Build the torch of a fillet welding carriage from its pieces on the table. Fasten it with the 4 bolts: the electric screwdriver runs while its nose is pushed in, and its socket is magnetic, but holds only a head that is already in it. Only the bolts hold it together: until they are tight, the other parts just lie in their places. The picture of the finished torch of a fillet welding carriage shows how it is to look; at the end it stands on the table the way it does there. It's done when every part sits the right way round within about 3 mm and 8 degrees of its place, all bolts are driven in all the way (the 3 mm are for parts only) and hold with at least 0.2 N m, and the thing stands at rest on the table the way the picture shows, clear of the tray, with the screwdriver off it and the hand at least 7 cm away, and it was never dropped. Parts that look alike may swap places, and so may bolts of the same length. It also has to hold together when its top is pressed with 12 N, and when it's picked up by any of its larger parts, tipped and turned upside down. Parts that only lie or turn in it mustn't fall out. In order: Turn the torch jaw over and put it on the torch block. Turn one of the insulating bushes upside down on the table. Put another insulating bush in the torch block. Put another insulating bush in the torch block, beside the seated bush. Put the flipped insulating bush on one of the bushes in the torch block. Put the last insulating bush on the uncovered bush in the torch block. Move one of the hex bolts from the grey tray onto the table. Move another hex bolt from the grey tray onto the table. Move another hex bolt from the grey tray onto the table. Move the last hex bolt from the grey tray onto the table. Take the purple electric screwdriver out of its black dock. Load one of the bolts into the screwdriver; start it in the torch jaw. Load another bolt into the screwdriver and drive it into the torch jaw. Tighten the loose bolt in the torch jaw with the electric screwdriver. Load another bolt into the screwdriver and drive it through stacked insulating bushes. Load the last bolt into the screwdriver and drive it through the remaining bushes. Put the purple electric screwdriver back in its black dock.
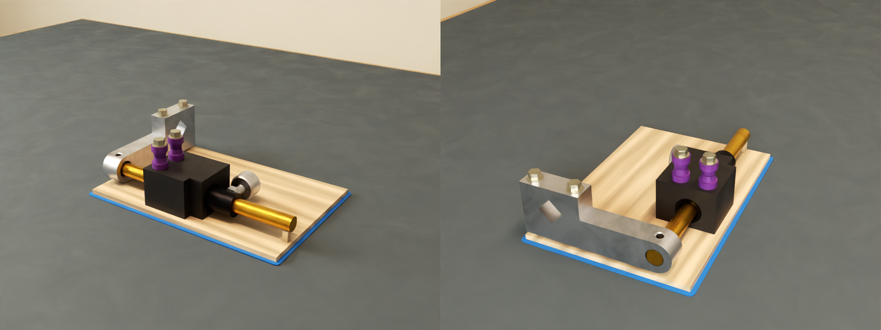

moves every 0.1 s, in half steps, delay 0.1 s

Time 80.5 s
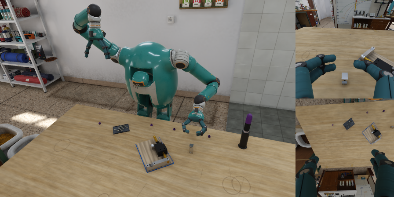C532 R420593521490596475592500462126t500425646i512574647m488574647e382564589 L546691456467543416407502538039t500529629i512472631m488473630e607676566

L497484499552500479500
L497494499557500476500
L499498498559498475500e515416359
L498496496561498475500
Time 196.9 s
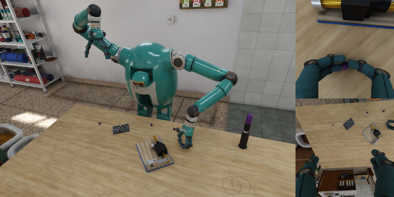C532 R420593521490596475593500462126t500425646i512574647m488574647e382564589 L533726465467591475457509590007t500515630i512493630m488487631e611643516

L500496504462464539500
L502498504459462537500
L503498501457464533500
L504500498459466526500e431632663
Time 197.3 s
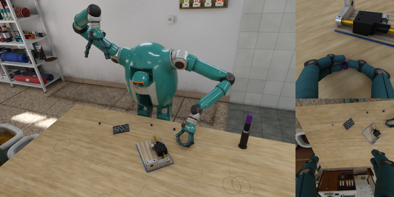C532 R420593520490596476593500462126t500425646i512574647m488574647e382564589 L533724465454563437428515568007t500515630i512493630m488487631e613668552

L502500499463468520500
L500500500469474515500
L500506500478482509500
L499506498487490505500
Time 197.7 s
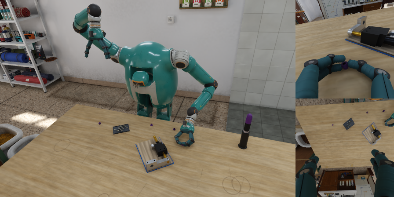C532 R420593521490596476593500462126t500425646i512574647m488574647e383564590 L534723465461540417415519549007t500515630i512493630m488487631e599684573

L500506500
hold
hold
hold
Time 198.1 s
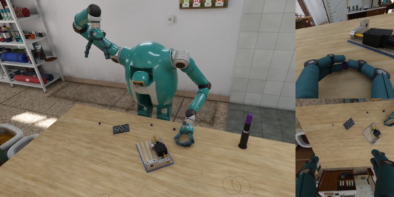C532 R420593521490596475592500462126t500425646i512574647m488574647e383564590 L534724464464535413412519544007t500515630i512493630m488487631e592688578

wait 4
L500502500
L500506500
L499506498
L497504499
L498504501
